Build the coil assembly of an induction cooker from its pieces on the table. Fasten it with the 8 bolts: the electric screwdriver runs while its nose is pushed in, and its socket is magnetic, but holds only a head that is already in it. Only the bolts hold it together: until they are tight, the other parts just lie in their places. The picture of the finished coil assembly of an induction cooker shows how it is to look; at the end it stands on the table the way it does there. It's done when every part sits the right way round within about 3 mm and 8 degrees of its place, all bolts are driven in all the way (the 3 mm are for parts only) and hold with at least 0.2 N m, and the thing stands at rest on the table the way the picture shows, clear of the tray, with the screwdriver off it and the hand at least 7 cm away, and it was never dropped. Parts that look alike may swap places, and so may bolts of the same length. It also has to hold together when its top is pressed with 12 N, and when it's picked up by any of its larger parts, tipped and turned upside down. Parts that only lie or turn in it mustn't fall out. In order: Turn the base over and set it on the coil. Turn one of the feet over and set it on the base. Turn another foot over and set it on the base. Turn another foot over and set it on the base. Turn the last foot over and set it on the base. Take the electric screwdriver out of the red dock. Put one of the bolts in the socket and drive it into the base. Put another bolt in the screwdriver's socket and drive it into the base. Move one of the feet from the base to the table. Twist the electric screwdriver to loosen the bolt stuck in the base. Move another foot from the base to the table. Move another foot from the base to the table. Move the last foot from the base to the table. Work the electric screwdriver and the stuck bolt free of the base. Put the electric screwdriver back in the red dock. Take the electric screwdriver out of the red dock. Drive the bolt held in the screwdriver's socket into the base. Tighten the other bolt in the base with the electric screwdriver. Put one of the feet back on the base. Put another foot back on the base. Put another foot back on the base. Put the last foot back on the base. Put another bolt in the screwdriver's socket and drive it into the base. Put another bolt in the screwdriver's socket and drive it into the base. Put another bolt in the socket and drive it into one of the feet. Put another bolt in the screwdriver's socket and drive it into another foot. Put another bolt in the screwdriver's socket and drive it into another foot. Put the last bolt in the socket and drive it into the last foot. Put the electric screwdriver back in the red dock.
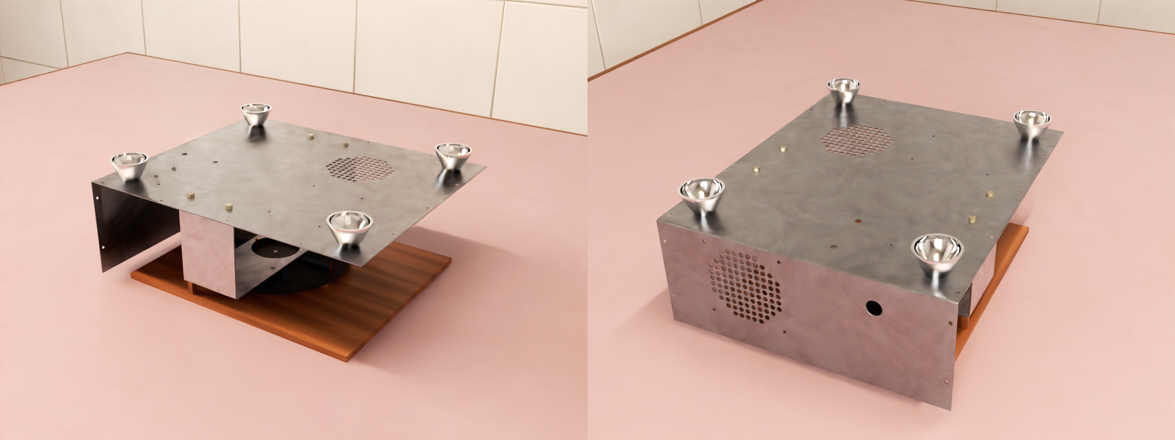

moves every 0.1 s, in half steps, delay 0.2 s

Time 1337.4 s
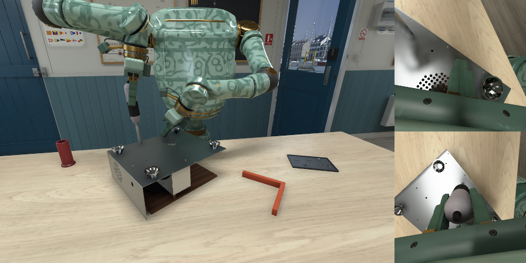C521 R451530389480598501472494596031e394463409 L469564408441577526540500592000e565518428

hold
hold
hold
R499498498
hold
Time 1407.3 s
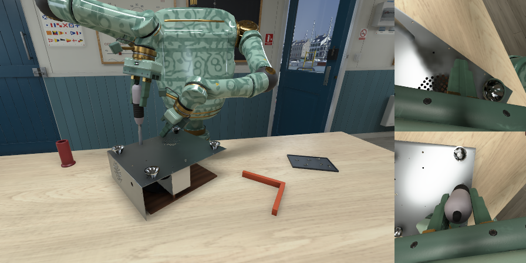C521 R455531389479597486416490553031e399459406 L468564408441577524539501592000e564518428

hold
hold
hold
hold
hold
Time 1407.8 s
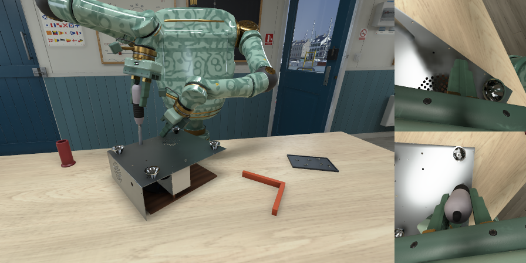C521 R455531389479597486416490553031e399459406 L468564408441577524539501592000e564517428

hold
hold
hold
R512514486506504506500
R511514484505514504500
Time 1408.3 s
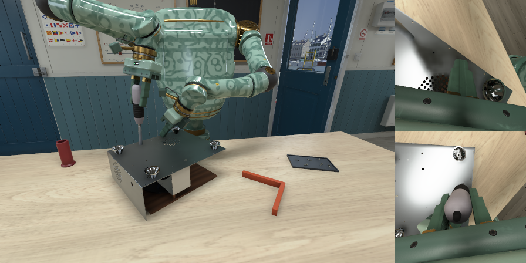C521 R455531389479597486416490553031e399459406 L468564408441577524539501592000e564517428

R510514482505518504500
R510514482507520503500
R510514482507520503500
R510514482505520501500
R509514483505512501500
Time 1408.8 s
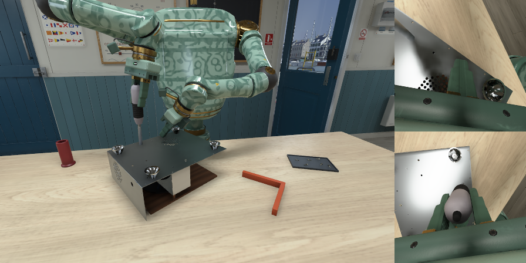C521 R455531388477597491427489568031e400460406 L468564408441577524539501592000e564518428

hold
hold
hold
hold
hold
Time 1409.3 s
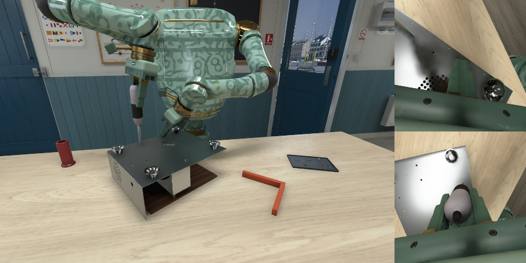C521 R455531388477597493432489572031e399460406 L468564408441577524539501592000e564518428

hold
hold
hold
hold
hold
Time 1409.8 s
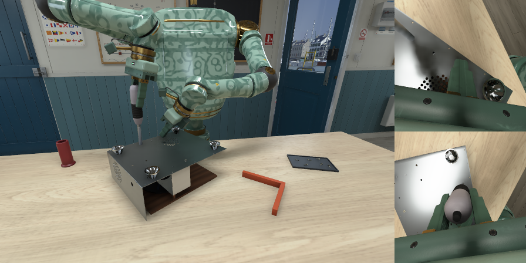C521 R455531388477597493432489572031e399460406 L468564408441577524539501592000e564518428

R512514486504500502500
R512514486505508504500
R511514484505514504500
R510514482505518504500
R509514483506520506500
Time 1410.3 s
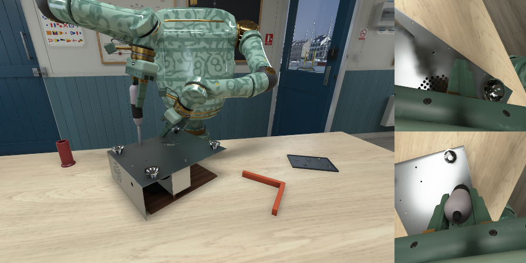C521 R454531387476597495439489578031e400461405 L468564408441577524539501592000e564518428

R509514480506520506500
R510514482506518506500
R510514482505510504500
hold
hold
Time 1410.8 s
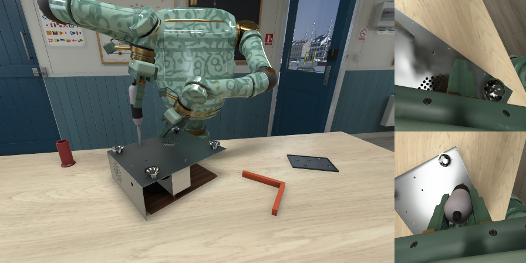C521 R454531387474597499453488587031e401461405 L468564408441577524539501592000e564518428

hold
L501520502
hold
hold
hold
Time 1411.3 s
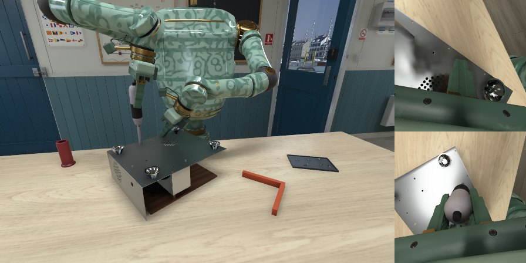C521 R454531387474597499453488588031e401461405 L468564408441577524539502592000e564518428

hold
R509514483507502503500
R508514481505512501500
R508514481505518501500
R507514480505520501500
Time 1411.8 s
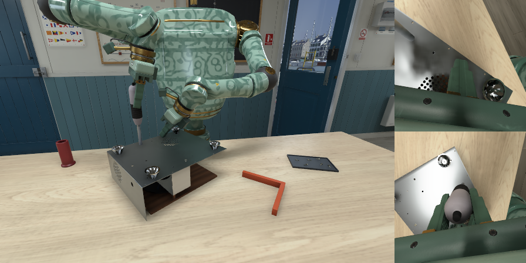C521 R454531387474597501460488591031e401462404 L468564408441577524539502592000e564518428

R505514481506520499500
R505514481506520499500
R507514480506514499500
R508514481504506500500
hold
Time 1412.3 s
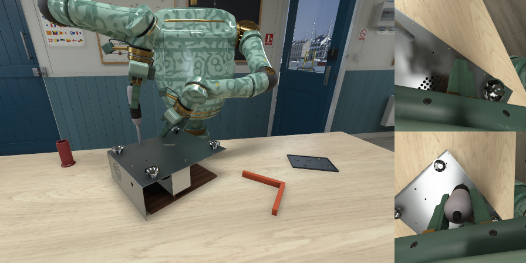C521 R453531387474596507476487596031e401463405 L468564408441577524539502592000e564518428

hold
hold
hold
hold
hold
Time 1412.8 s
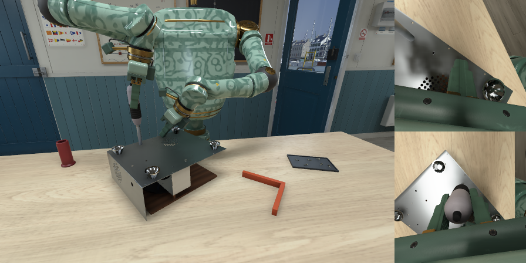C521 R453531387474596507477487596031e401463405 L468564408441577524539502592000e564518428

hold
hold
R507514480506502499500
R504514479506504499500
R504514479507504500500
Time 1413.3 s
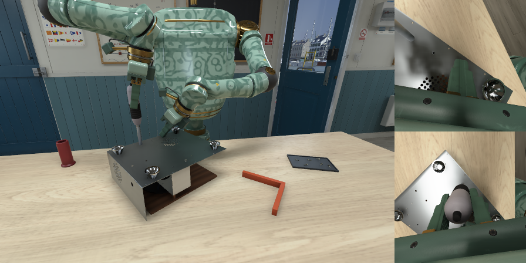C521 R453531386475596507478487597031e401463404 L468564408441577524539502592000e564518428

R504514479507506500500
R504514479508506502500 L503522501
R503514477508506502500
hold
hold
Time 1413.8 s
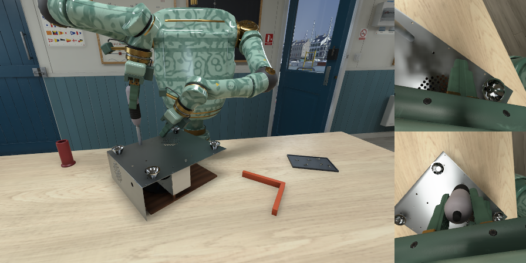C521 R453531386475596510486486598031e401464404 L468564408440577524539502592000e564518428

hold
hold
R505514481
hold
hold
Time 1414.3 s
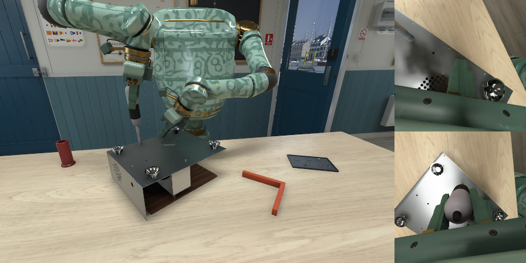C521 R453531386476596511486486598031e400464405 L468564408440577524539502592000e564518428

hold
hold
hold
R505514481507496500500
R502514480
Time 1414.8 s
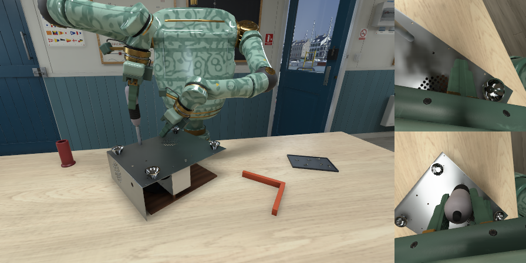C521 R453531386476596511486486598031e400464405 L468564408440577524539502592000e564518428

R502516480506498499500
R501516478506498499500
R501516478505498497500
R501516478
hold
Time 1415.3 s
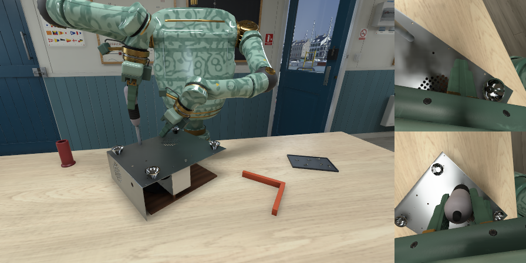C521 R452531386477597511485485598031e399464405 L468564408440577524539502592000e564518428

hold
hold
hold
hold
hold
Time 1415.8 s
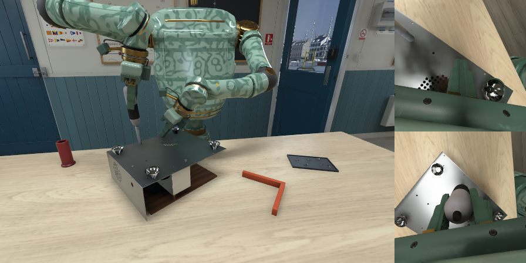C521 R452531385478597511485485598031e399464405 L467564408440577524539502592000e564518428

hold
hold
hold
hold
hold
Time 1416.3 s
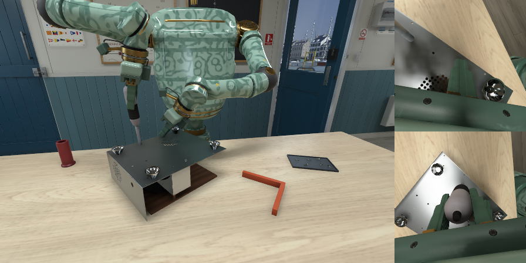C521 R452531385478597511485485598031e399464405 L467564408440577524539502592000e564518428

hold
hold
hold
hold
hold
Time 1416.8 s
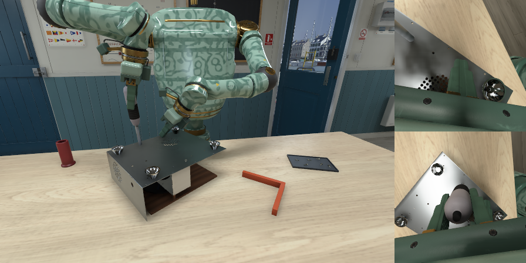C521 R452531385478597511485485598031e399464405 L467564408440577524539502592000e564518428

hold
hold
hold
hold
hold
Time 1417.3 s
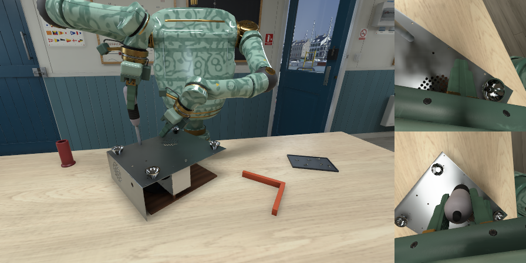C521 R452531385478597511485485598031e399464405 L467564408440577524539502592000e564518428

hold
hold
hold
hold
hold
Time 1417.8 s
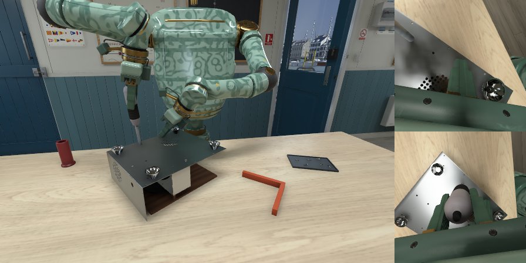C521 R452531385478597511485485598031e399464405 L467564408440577524539502592000e564518428

hold
hold
hold
hold
hold
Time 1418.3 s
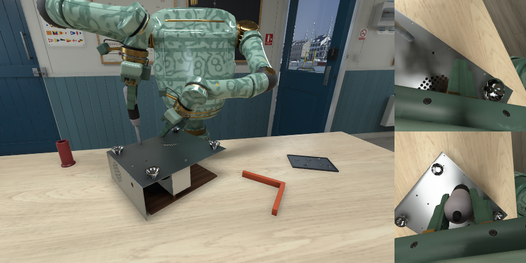C521 R452531385478597511485485598031e399464405 L467564408440577524539502592000e564518428

hold
hold
hold
hold
hold
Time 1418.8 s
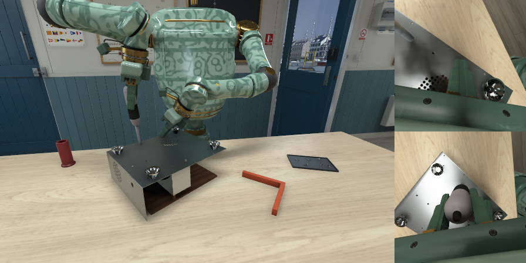C521 R452531385478597511485485598031e399464405 L467564408440577524539502592000e564518428

hold
hold
hold
hold
hold
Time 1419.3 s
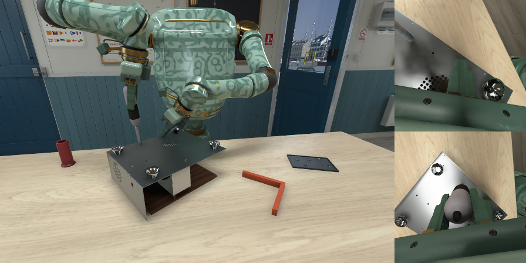C521 R452531385478597511485485598031e399464405 L467564408440576524539502592000e564518428

hold
hold
hold
hold
hold
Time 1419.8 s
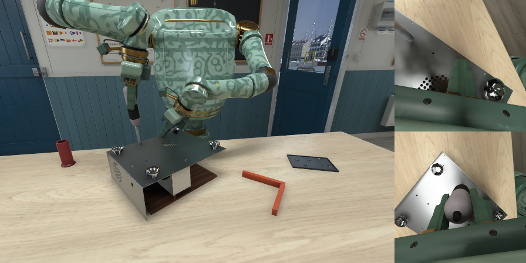C521 R452531385478597511485485598031e399464405 L467564408440576524539502592000e564518428

hold
hold
hold
hold
hold
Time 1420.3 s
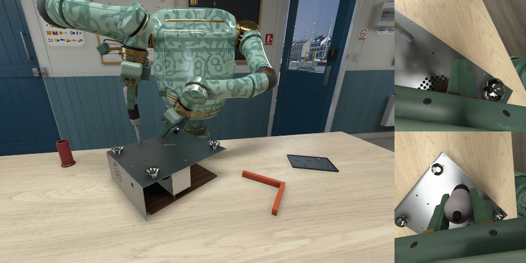C521 R452531385478597511485485598031e399464405 L467564408440576524539502592000e564518428

hold
hold
hold
hold
hold
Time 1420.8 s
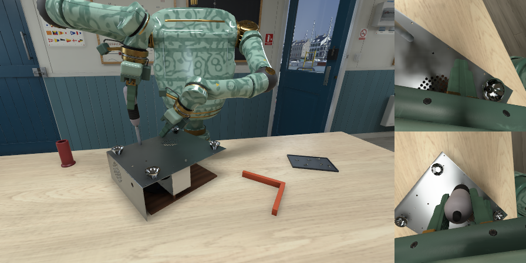C521 R452531385478597511485485598031e399464405 L467564408440576524539502592000e564518428

hold
hold
hold
hold
hold
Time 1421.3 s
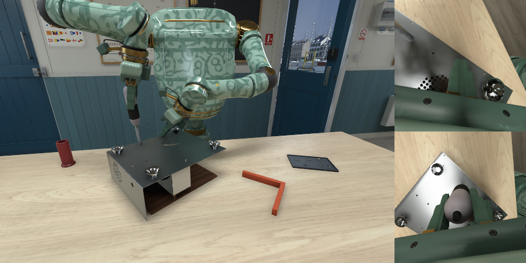C521 R452531385478597511485485598031e399464405 L467564408440576524539502592000e564518428

hold
hold
hold
hold
hold
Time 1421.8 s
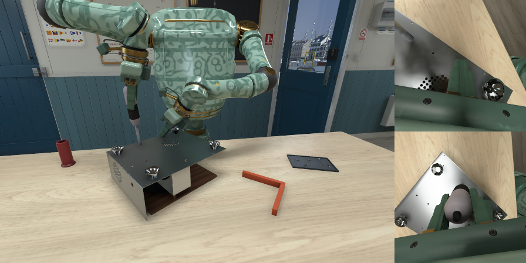C521 R452531385478597511485485598031e399464405 L467564408440576524539502592000e564518428

hold
hold
hold
hold
hold
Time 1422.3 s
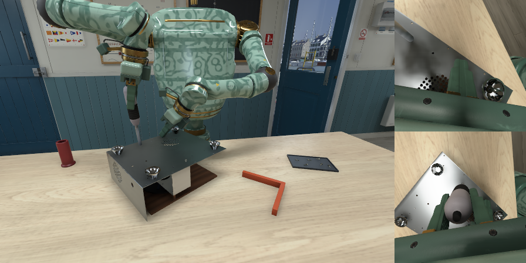C521 R452531385478597511485485598031e399464405 L467564408440576524539502592000e564518428

hold
hold
hold
hold
hold
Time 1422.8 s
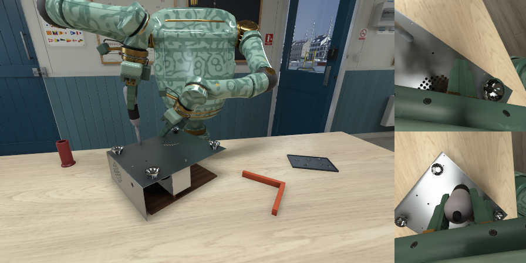C521 R452531385478597511485485598031e399464405 L467564408440576524539502592000e564518428

hold
hold
hold
hold
hold
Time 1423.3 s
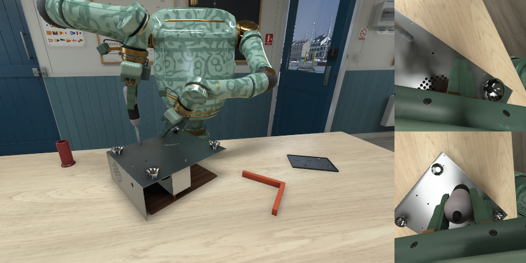C521 R452531385478597511485485598031e399464405 L467564408440576524539502592000e564518428

hold
hold
hold
hold
hold
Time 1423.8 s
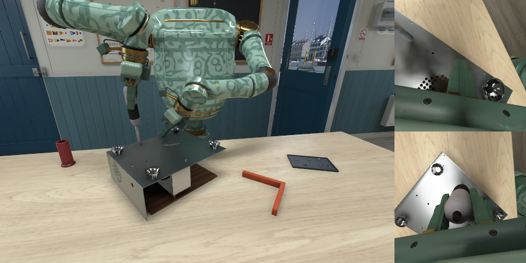C521 R452531385478597511485485598031e399464405 L467564408440576524539502592000e564518428

hold
hold
hold
hold
hold
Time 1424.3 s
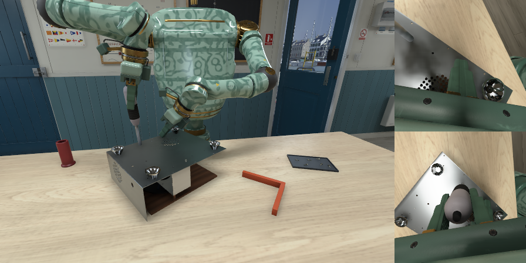C521 R452531385478597511485485598031e399464405 L467564408440576524539502592000e564518428

hold
hold
hold
hold
hold
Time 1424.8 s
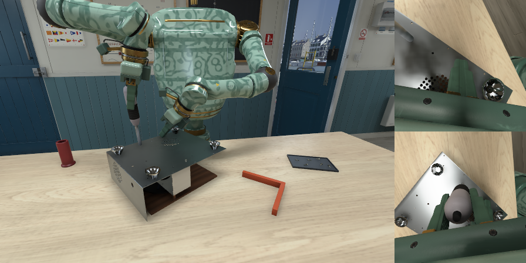C521 R452531385478597511485485598031e399464405 L467564408440576524539502592000e564518428

hold
hold
hold
hold
hold
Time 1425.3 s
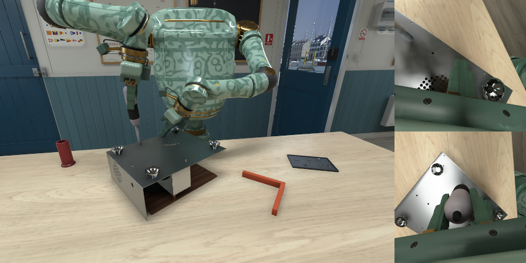C521 R452531385478597511485485598031e399464405 L467564408440576524539502592000e564518428

hold
hold
hold
hold
hold
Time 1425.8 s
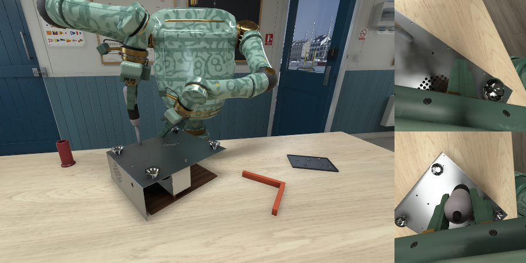C521 R452531385478597511485485598031e399464405 L467564408440576524539502592000e564518428

hold
hold
hold
hold
hold
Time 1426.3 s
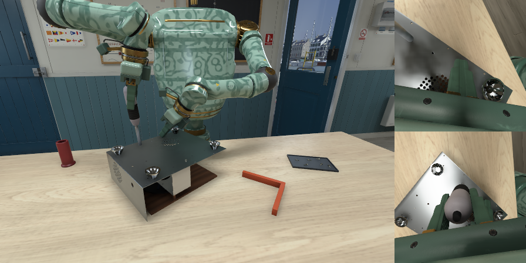C521 R452531385478597511485485598031e399464405 L467564408440576524539502592000e564518428

hold
hold
hold
hold
hold
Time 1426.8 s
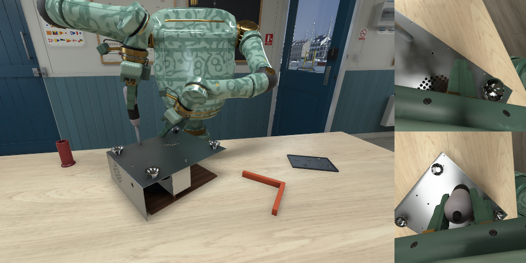C521 R452531385478597511485485598031e399464405 L467564408440576524539502592000e564518428

hold
hold
hold
hold
hold
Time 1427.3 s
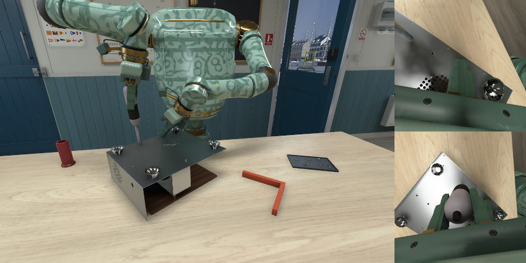C521 R452531385478597511485485598031e399464405 L467564408440576524539502592000e564518428

hold
hold
hold
hold
hold
